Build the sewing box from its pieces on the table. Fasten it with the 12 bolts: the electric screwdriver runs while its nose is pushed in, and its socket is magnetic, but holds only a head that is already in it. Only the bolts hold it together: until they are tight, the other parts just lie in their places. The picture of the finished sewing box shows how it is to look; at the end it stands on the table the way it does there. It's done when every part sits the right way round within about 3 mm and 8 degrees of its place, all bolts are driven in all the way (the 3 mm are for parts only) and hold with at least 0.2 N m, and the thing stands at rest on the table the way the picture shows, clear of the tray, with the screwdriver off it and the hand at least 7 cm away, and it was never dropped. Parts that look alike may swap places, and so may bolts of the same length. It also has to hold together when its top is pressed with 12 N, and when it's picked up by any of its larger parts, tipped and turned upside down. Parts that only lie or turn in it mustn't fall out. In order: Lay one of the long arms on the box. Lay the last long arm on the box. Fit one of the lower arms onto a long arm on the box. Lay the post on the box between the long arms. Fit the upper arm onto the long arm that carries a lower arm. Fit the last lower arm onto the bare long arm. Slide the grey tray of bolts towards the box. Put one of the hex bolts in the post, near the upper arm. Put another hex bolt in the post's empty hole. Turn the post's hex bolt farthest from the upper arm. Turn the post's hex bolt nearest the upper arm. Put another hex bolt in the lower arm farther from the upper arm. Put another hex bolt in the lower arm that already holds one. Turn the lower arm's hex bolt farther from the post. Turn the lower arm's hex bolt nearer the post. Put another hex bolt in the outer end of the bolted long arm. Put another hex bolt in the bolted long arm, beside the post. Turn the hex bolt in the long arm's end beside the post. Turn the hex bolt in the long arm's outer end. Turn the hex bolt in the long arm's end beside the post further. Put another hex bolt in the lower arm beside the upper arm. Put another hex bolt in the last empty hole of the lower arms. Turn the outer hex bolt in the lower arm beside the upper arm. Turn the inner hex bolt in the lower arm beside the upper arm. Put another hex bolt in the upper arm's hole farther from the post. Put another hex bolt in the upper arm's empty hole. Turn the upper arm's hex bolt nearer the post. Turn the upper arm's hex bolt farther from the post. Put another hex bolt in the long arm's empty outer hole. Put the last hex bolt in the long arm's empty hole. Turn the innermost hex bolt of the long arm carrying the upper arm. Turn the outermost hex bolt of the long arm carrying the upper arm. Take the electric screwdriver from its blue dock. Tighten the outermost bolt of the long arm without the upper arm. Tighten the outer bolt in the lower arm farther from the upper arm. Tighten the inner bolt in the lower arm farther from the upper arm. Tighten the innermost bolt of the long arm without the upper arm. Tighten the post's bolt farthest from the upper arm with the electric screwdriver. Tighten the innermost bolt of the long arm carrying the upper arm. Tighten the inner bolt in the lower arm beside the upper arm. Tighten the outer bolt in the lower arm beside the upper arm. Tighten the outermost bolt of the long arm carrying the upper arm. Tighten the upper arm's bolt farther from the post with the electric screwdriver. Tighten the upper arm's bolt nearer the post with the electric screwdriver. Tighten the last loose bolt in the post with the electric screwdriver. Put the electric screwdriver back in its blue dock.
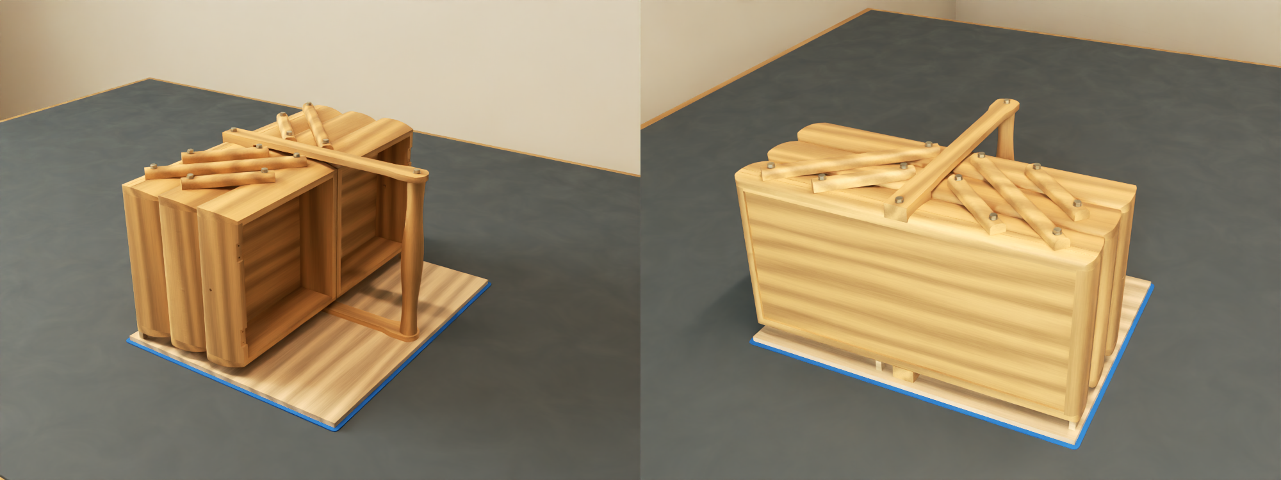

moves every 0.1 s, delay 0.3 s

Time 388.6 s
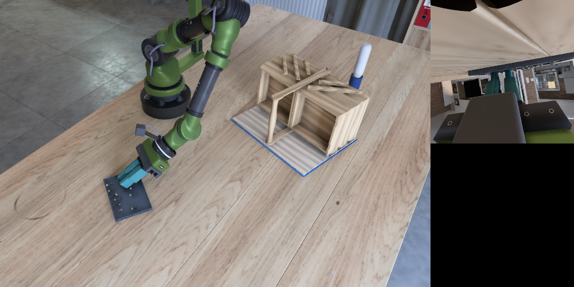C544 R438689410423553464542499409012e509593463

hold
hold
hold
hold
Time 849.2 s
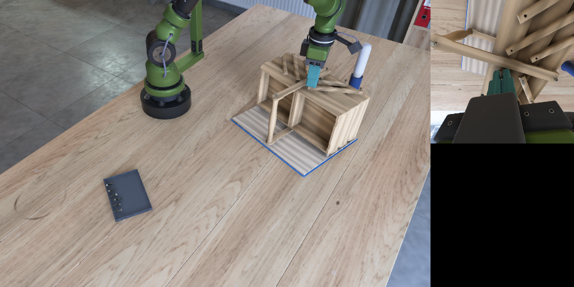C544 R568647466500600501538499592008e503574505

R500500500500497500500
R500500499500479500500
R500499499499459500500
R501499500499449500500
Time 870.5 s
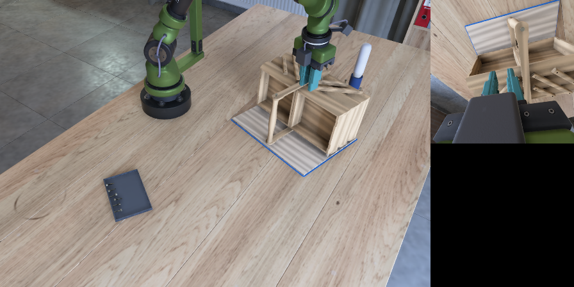C544 R562640451507599507438499579020e496570494

R482506474504481497500
R481508475505482497500
R480509475505482497500
R479510476505481498500
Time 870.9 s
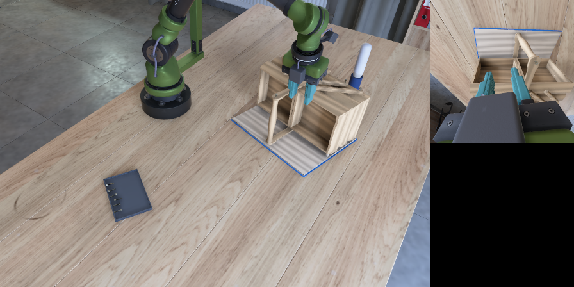C544 R555642440509598516419498559034e495571486

R477511476505481498500
R476511476505482498500
R475510476505482499500
R475510477505482499500
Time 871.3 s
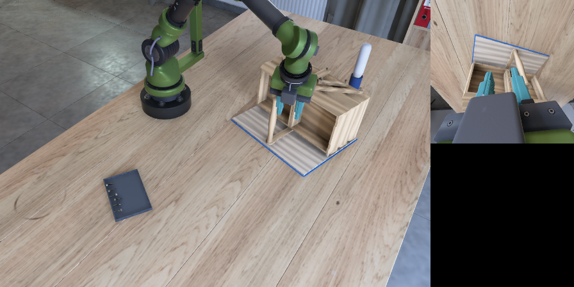C544 R546645429508596525406498535034e495574477

R474511479505482499500
R473511481505481500500
R473511481505481500500
R473511481505482501500
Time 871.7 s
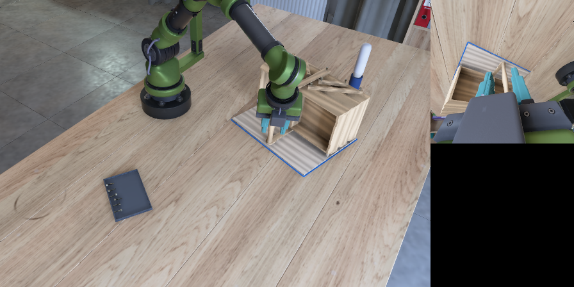C544 R535650419502594534400499509034e495579467

R472511482505482501500
R471511484506481501500
R469511485506481502500
R468510485505482503500
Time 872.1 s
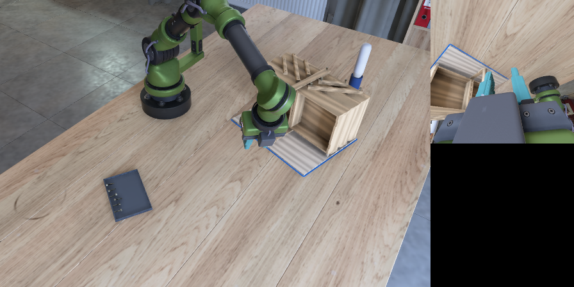C544 R524655411492591540402499482034e494585457

R468510485504482503500
R469511486504481502500
R468511486505481503500
R467510486504482504500
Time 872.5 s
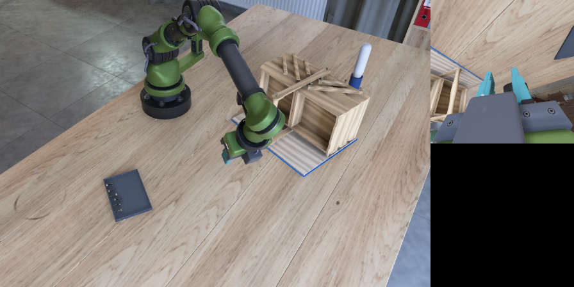C544 R510659405478587544410499456034e492590450

R466509487504482504500
R467509489504482504500
R467509490503482504500
R467509490503482504500
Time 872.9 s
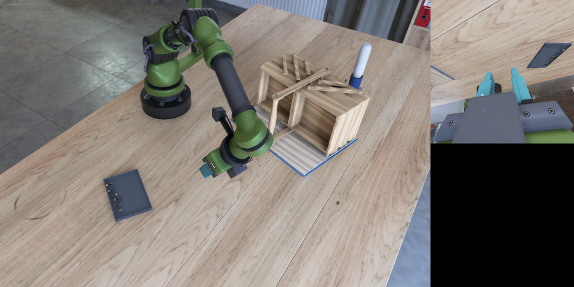C544 R496664399462583541426499433034e491594446

R467509491503482505500
R466509491502481505500
R466509492502481505500
R466510493502482505500
